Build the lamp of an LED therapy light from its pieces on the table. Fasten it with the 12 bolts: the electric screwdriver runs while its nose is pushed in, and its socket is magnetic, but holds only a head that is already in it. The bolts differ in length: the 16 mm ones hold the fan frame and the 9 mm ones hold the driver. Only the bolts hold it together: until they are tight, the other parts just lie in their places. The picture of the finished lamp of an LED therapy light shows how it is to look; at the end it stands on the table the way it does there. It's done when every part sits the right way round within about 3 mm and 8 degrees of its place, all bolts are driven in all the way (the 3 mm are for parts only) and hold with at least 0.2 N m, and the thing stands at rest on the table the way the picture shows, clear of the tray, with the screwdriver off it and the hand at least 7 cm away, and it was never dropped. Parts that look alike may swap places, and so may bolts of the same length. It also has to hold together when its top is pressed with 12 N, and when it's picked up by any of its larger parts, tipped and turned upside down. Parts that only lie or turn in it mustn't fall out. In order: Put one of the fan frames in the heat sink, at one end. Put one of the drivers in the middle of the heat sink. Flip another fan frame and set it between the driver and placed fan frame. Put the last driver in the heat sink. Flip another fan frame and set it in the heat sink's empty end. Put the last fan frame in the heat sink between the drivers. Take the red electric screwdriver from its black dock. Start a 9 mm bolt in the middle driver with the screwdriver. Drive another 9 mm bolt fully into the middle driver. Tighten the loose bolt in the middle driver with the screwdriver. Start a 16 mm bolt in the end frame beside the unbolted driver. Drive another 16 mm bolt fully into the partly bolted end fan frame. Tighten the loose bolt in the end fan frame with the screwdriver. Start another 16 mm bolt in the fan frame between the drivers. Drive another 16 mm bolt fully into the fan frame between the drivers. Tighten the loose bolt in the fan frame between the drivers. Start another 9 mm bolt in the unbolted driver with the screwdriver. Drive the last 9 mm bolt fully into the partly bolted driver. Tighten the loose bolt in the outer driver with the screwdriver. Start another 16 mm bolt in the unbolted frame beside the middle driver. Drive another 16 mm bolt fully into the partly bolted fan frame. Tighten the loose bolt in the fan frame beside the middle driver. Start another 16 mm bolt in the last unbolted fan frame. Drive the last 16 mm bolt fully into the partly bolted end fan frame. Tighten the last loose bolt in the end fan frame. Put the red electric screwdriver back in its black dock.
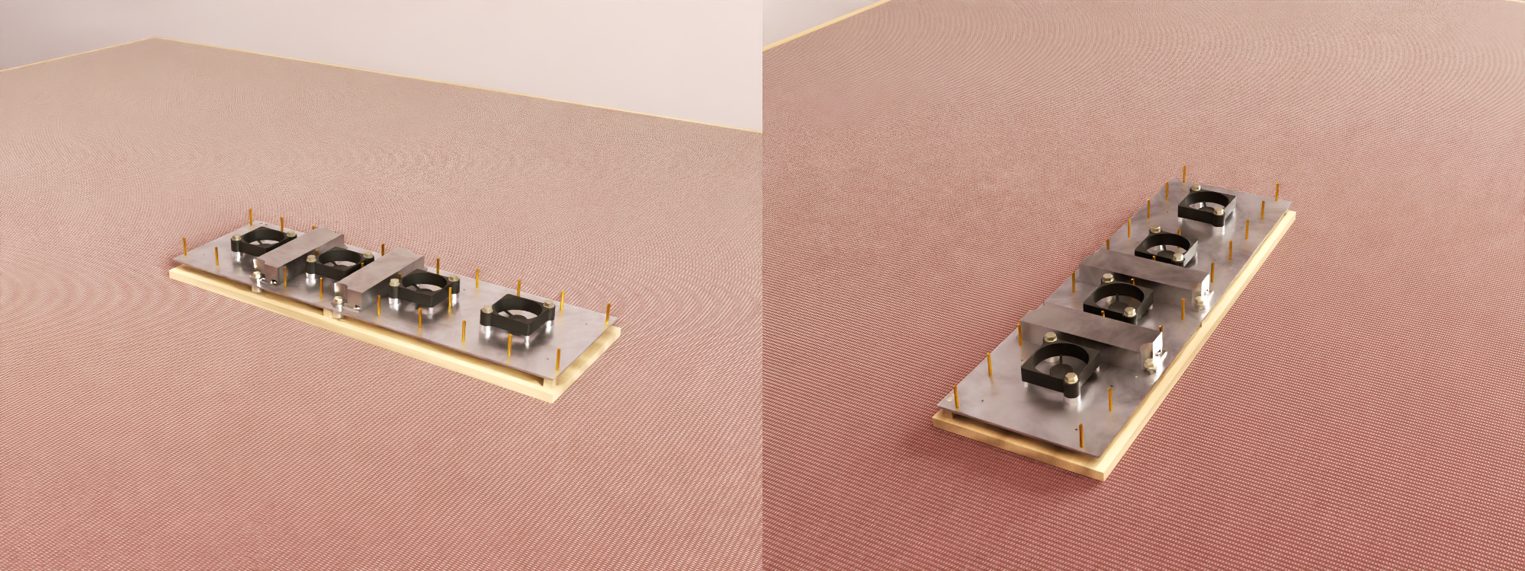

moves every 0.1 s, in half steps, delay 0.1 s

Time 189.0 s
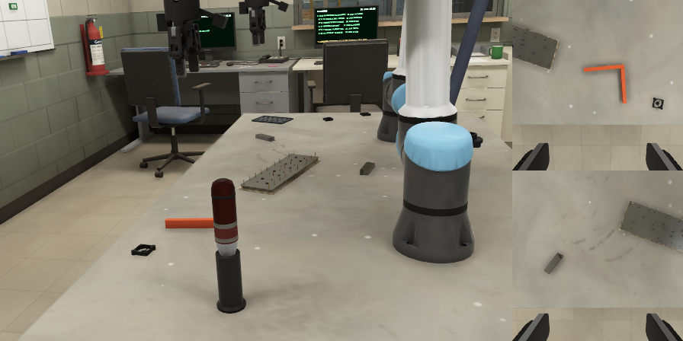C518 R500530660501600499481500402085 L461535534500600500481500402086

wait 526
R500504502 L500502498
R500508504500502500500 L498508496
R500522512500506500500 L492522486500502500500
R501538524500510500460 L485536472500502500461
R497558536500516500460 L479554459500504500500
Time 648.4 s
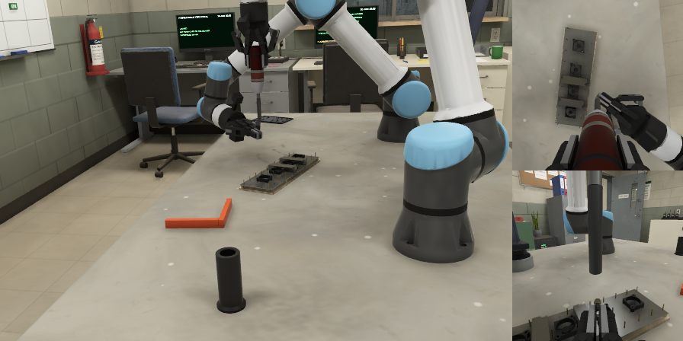C518 R495590612556513418417500444002 L497539610500600500407500536037

hold
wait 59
L500500500
L498512500
L496522500
L498522500
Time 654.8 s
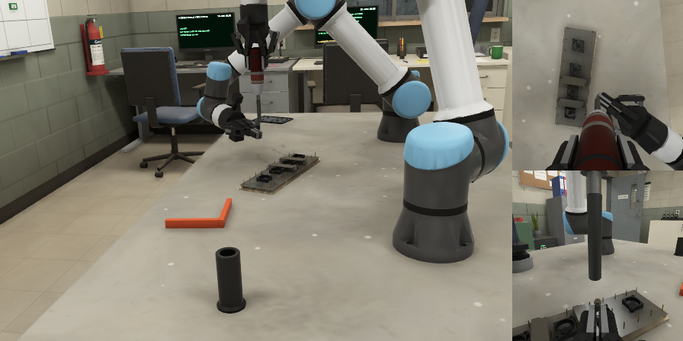C518 R495590612556513418417500444002 L497541610500600500407500536037

L498516500
L498510500
L500508500
L500504500
hold
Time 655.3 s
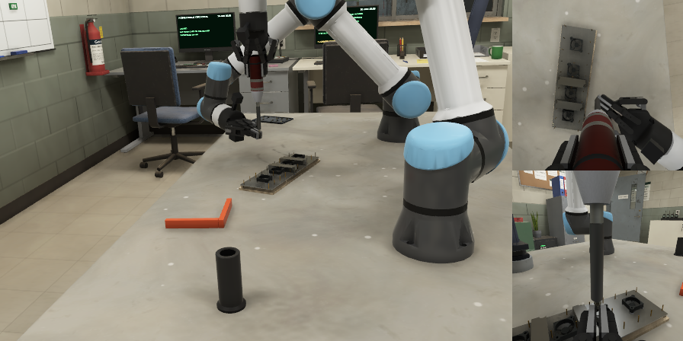C518 R495590612556513418417500444002 L497545610500600500407500536037

L500500500
L500504500
L500506500
L500508500
L500510500
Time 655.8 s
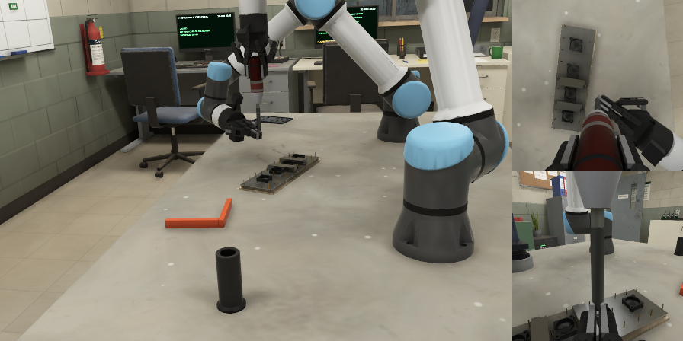C518 R495590612556513418417500444002 L497546610500600500407500536037

R500496500 L500510500
L500510500
hold
hold
hold
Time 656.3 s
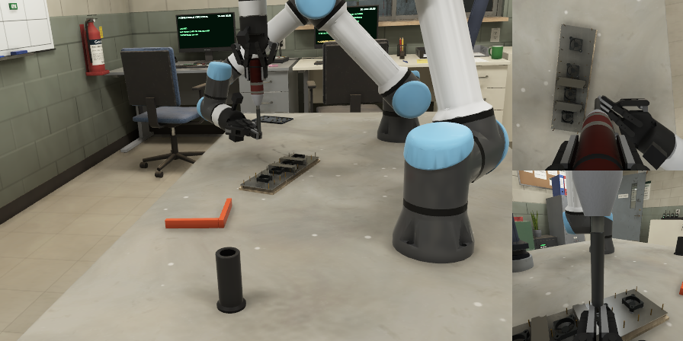C518 R495590612556514418417500444002 L497547610500600500407501536037

L500502500
L500498500
L500496500
L500498500
L500498500
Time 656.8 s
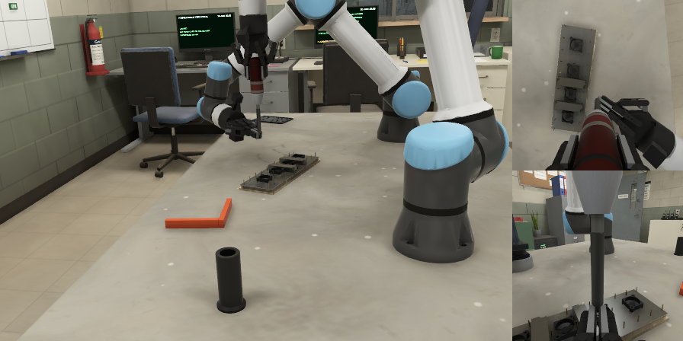C518 R495589612556513418417500444002 L497547610500600500407500536037

hold
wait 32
R500500500500500500506
hold
hold
hold
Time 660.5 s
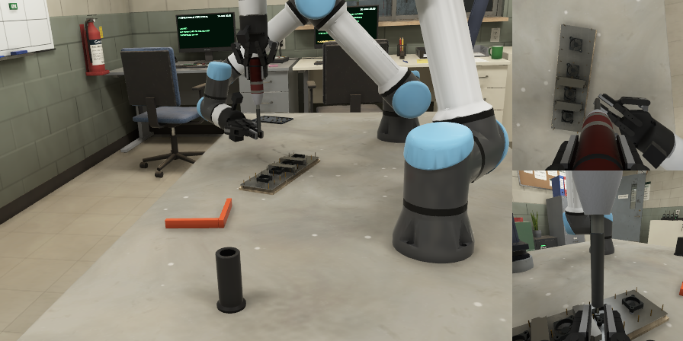C518 R495589612556513418417500444012 L497547610500600500407500536037

hold
hold
hold
hold
hold
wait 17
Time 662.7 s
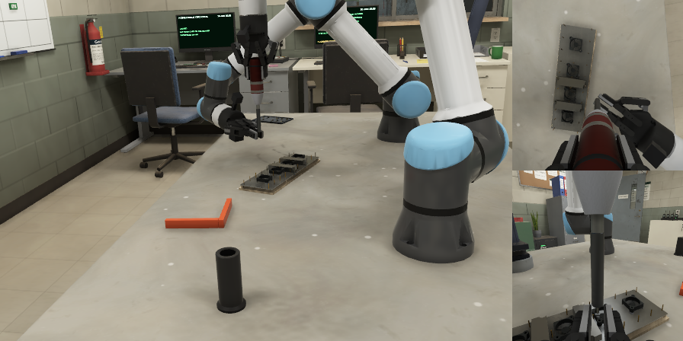C518 R495589612556513418417500444012 L497547610500600500407500536037

hold
hold
hold
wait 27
R500500502 L500496500
R496500506 L500492500
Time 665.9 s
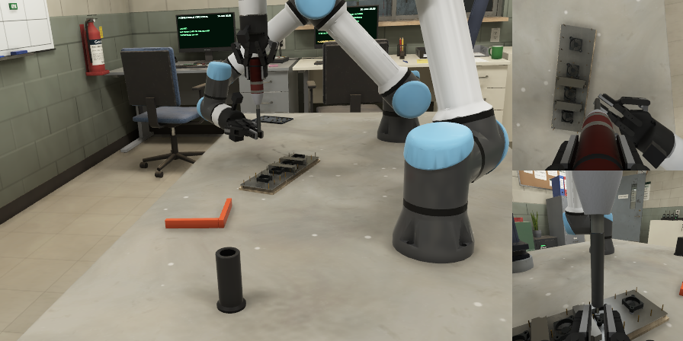C518 R495589612556513418417500444012 L497547610500600500407500536037

R490498516 L500488500
R485498526 L502486498
R487496534502500500500 L506496496
R493494538506500500500 L510510494
R502492554514502500500 L516532488
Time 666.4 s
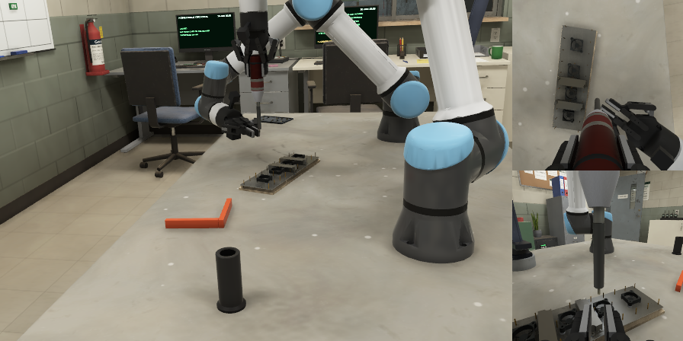C518 R493589618556514418417501444012 L497545609500600500407500536037

R512494570522502499500 L521550479
R519496587528504499500 L523556477
R521496601532504499497 L521548479
R519496607534506499500 L516540486
R517496608536506499500 L510532492
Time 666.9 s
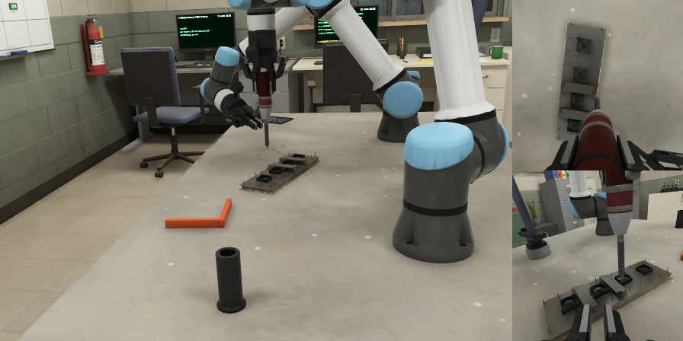C518 R495588639553530421415513448007 L503558605500600500407500536037

R519500605536506499500 L504528496
R523502603534508499500 L504526498
R523504599534508499500 L502520500
R521502599534510501500 L502516500
R519502601534510503500 L500510500
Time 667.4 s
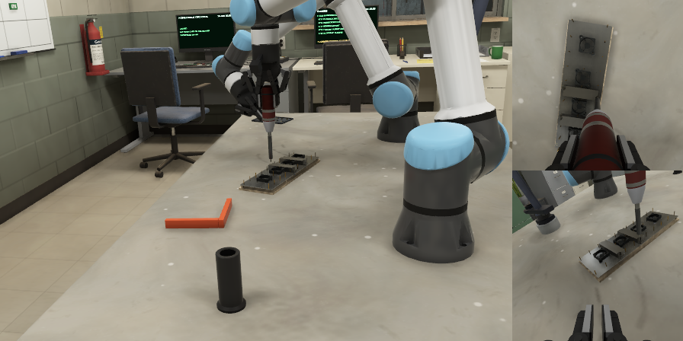C518 R501588667547553430412528462008 L504566603500600500407500536037

R519504605534510503500 L500504500
R521504607534512501500
R523504605534514503500
R521508601532514503500
R515510602532514503500
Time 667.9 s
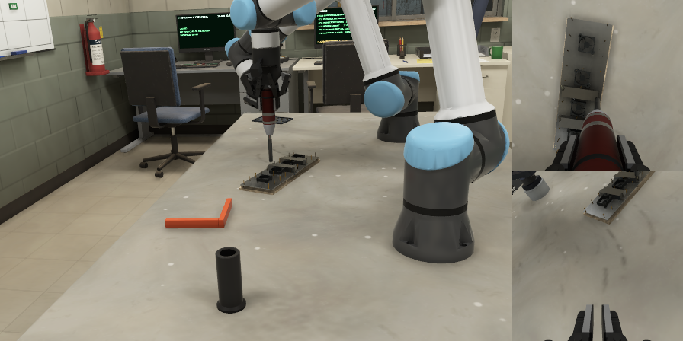C518 R507589699537575445407535485008 L504568604500600500407500536037

R515512602532514505500
R519512605532516507500 L500498500
R519514601530518507500
R517516600530518507500
R519520601530518507500
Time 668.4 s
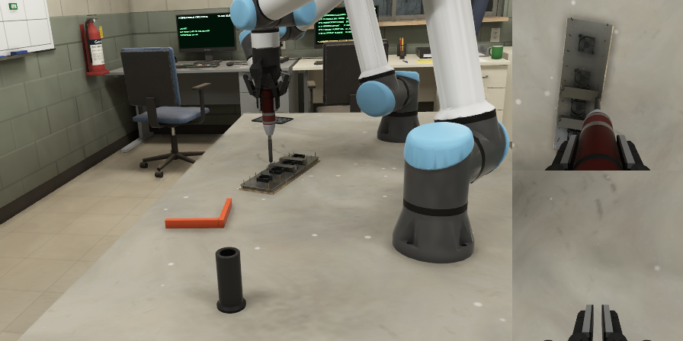C518 R511593727525589462405531510008 L504568603500600500407500536037

R519522603530518509500
R519524605528518509500
R517522602528518511500
R519528603528518511500
R521530599526518511500
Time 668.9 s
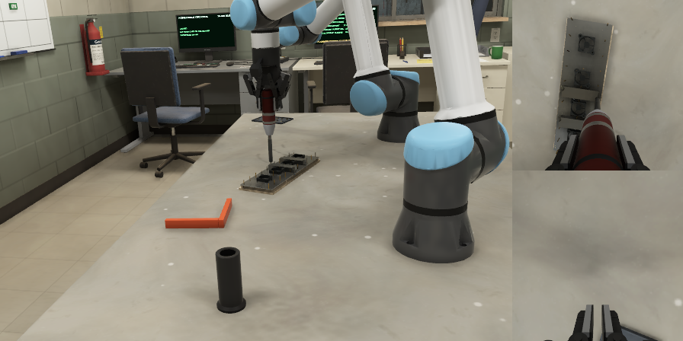C518 R516598752513597481407519531008 L504568603500600500407500536037

R521528591522518511500
R518520579520516511500
R512514562516510510500
R505512546512508506500
R501508528508504504500
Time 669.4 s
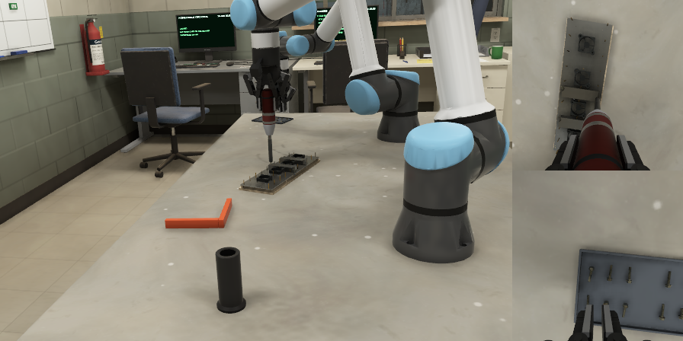C518 R521604776502600499412502547008 L504568603500600500407500536037

R500506514504502502500
hold
R500500502
hold
R500500500
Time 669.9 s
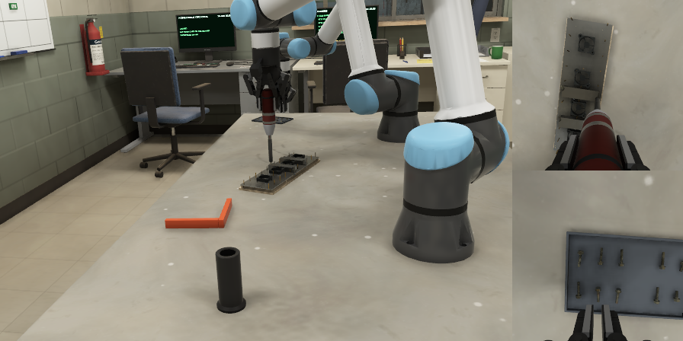C518 R521605779501600501413500549008 L504568604500600500407500536037

hold
hold
hold
hold
hold
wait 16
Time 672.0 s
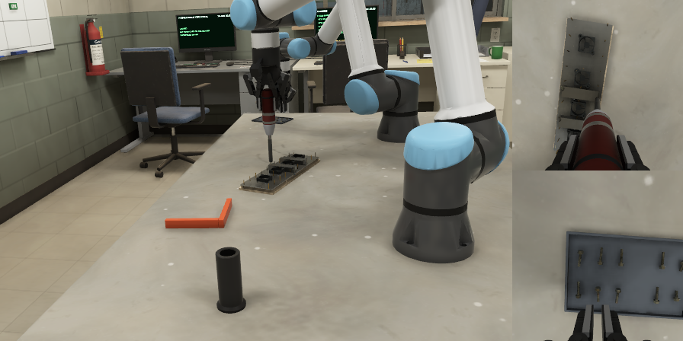C518 R521605779501600501413500549008 L504568603500600500407500536037

hold
hold
hold
hold
hold
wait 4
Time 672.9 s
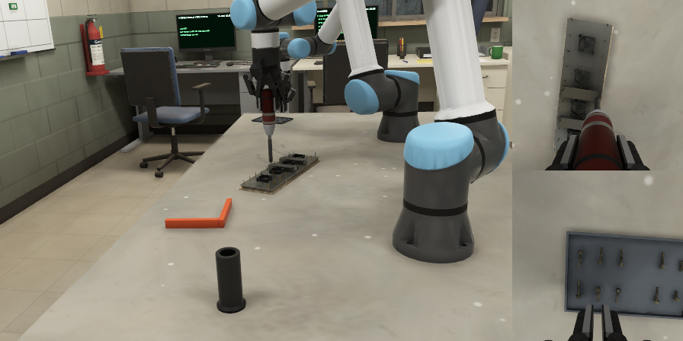C518 R521605779501600501413500549008 L504568603500600500407500536037

hold
hold
hold
hold
hold
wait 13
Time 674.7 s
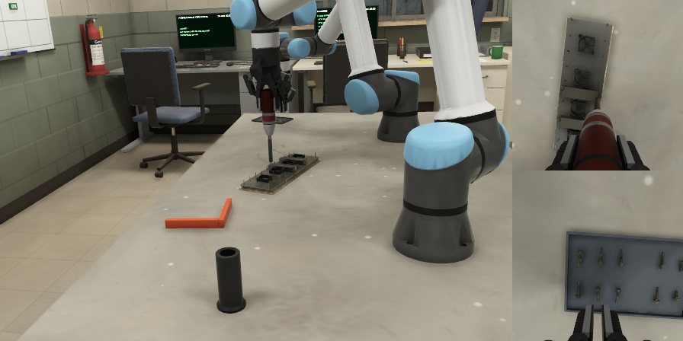C518 R521605779501600501413500549008 L504568603500600500407500536037

hold
hold
hold
hold
hold
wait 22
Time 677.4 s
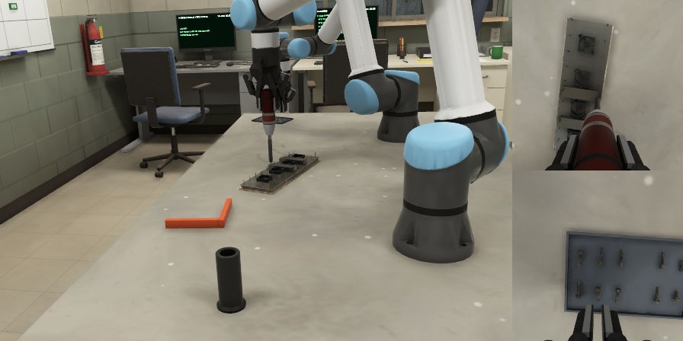C518 R521605779501600501413500549008 L504568603500600500407500536037

hold
hold
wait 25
R500502500 L500500500
R500506500 L498500500
R500514500 L498502500
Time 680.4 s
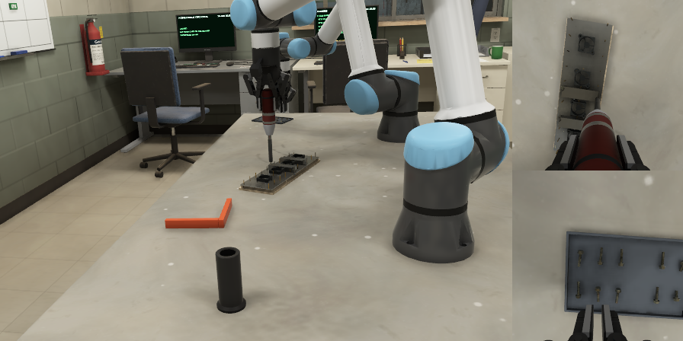C518 R521605779501600501413500549008 L504568603500600500407500536037

R500522500500498500500 L500504500
R500524500 L500504500
R500522500
R500518500 L500500500
R500510500 L500502500
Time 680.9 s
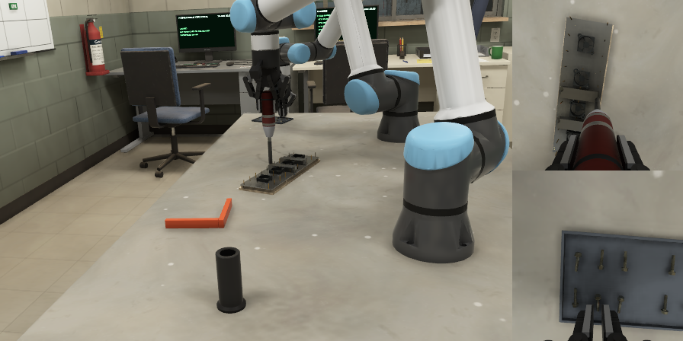C518 R521611779501600501412500548008 L504569603500600500407500536037

R500504500
R500504500 L500500500
R500504500
hold
R500502498
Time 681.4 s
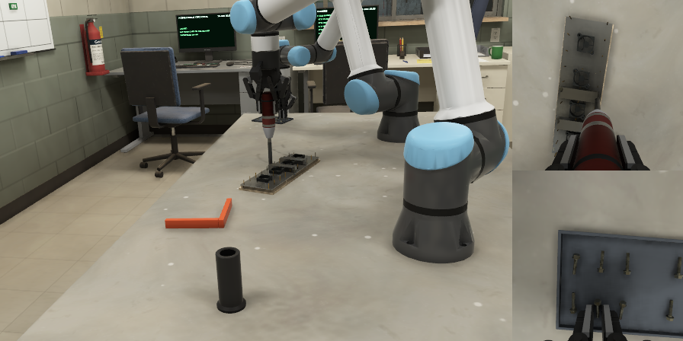C518 R521612779501600501412500548008 L504570604500600500407500536037

hold
R500502500500498500500
R500502500
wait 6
R500502500500500500497
hold
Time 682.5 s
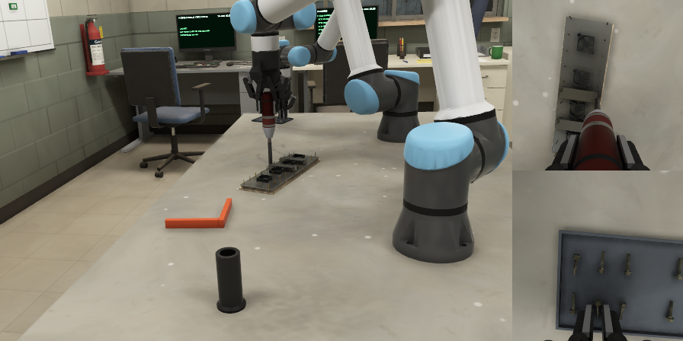C518 R521612779500600501412500547003 L504570603500600500407500536037

L500500500
L500504500
L500508500
L500506500
hold
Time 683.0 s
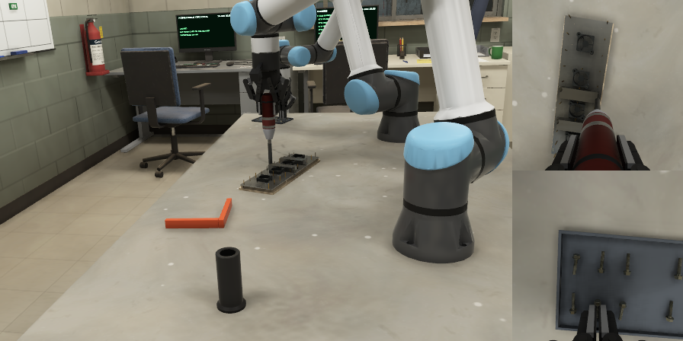C518 R521612779500600501412500547002 L504571604500600500407500536037

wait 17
R500498500 L500506500
R500494498 L500508500
R500482498
R500466500 L500506498
R500458496
R502462488498498498500 L502506498
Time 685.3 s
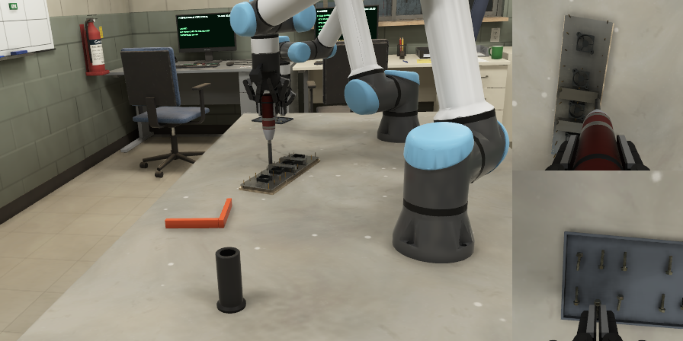C518 R521607779500600501412500547002 L504571604500600500407500536037

R501470470494492496500
R502476446490488492500 L502508500
R504480422486484490500
R507480406484478488500
R507482398482476489500 L500506500
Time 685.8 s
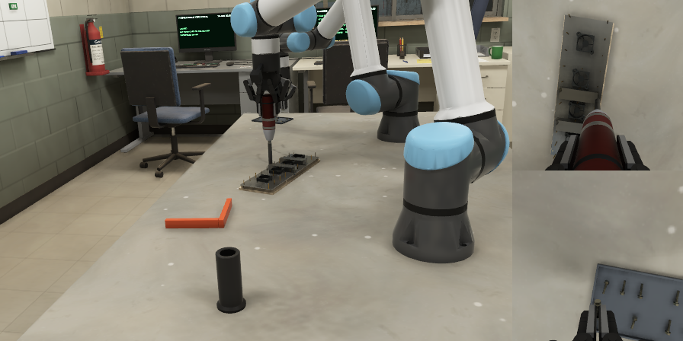C518 R522599762508599492407510535002 L504572604500600500407500536037

R507484394480476489500 L498506500
R507488392478478489500
R507488394478478491500
R505488392476476491500 L502506500
R503488392476476491500
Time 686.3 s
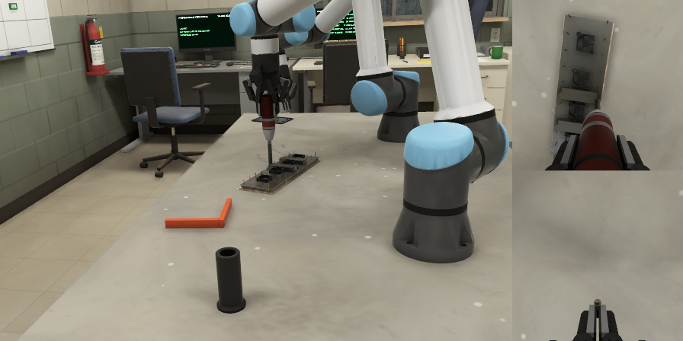C518 R524596733520595477403523510002 L504572604500600500407500536037

R501490394476478493500 L500508500
R501490392474478493500
R503494392474480493500
R503498392472480495500 L500506498
R503502392472480497500
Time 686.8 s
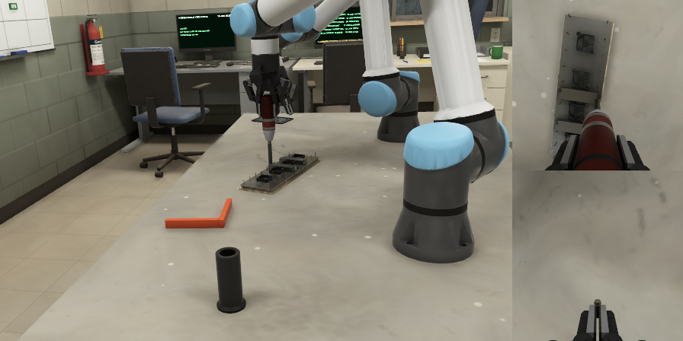C518 R525593704532587462405528485002 L504572604500600500407500536037

R505506392472480497500
R507508392472480497500
R507508392472482497500
R505510392472482499500
R503512392470482499500 L500508498
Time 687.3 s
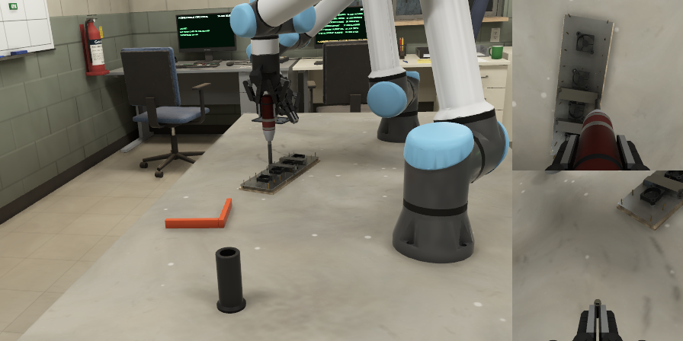C518 R527595674543575450411524461002 L504572604500600500407500536037

R499514394470484499500
R497512394470486501500
R499512394468486501500
R505512392468486501500 L502508500
R507512398470488503500
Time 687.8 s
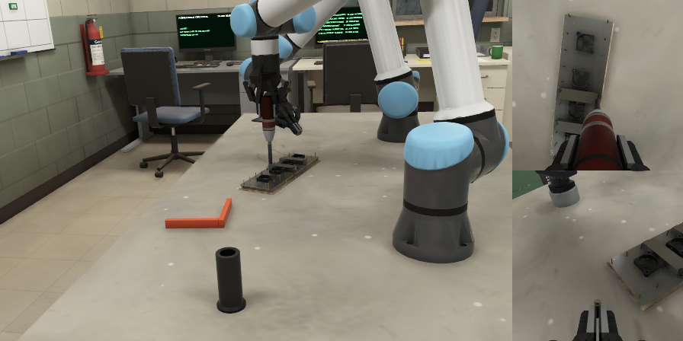C518 R528598645552559439419512442002 L504572604500600500407500536037

R505514412474492503500 L500508500
R504516434478494503500
R503518458484496500500
R501524478 L500506498
R500530492
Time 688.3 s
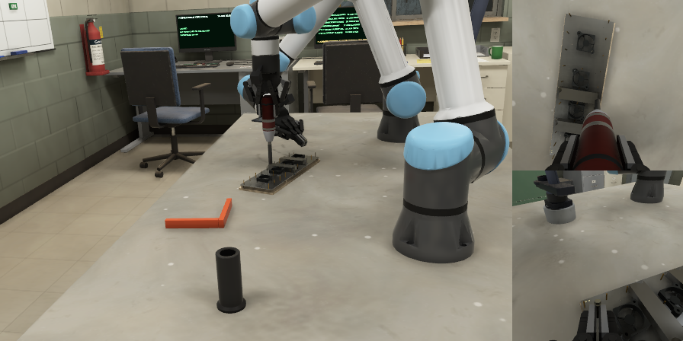C518 R529603629556550433423501436002 L504573604500600500407500535037

R498530498
R498524500
R500514500
R500508500
R500504500500500502500
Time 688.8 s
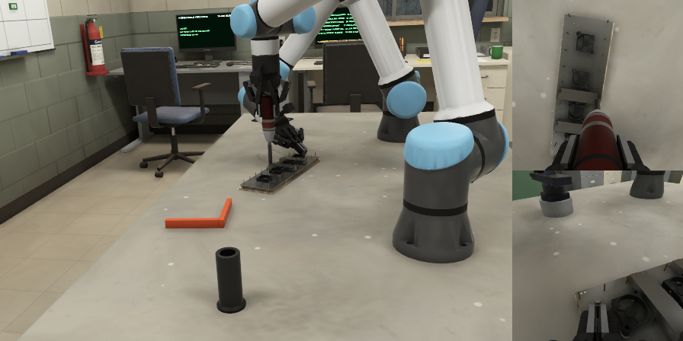C518 R529608629555549433422501437002 L504572603500600500407500536037

R498504500
hold
R500502500
R500502500
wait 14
L500504500
L502500500
L502494500
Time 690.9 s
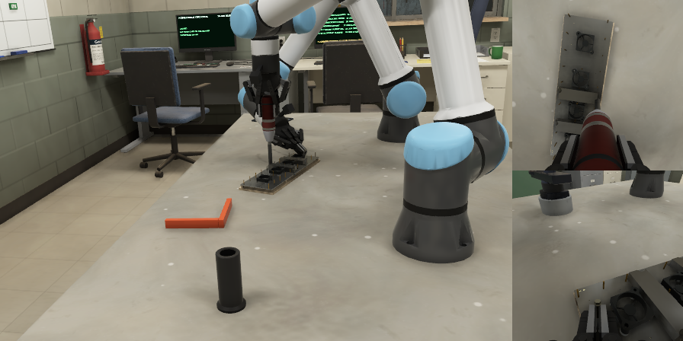C518 R529609629555550433422500437002 L504572604500600500407500536037

L502480498
L500468500
L500462500
L502470498
L512486490
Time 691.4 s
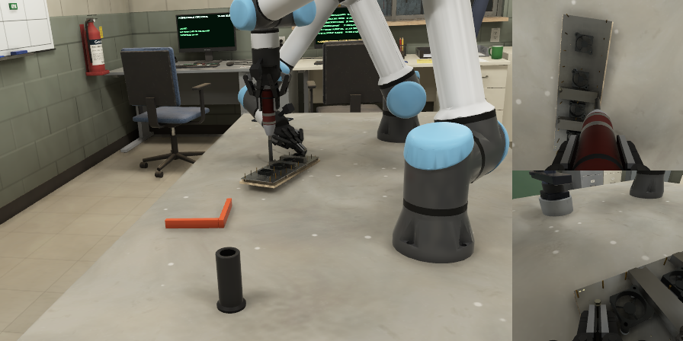C518 R529609629555550433422500437002 L504566603500600500407500536037

L523496481
L539498469
L551498460
L555496456
L547498463
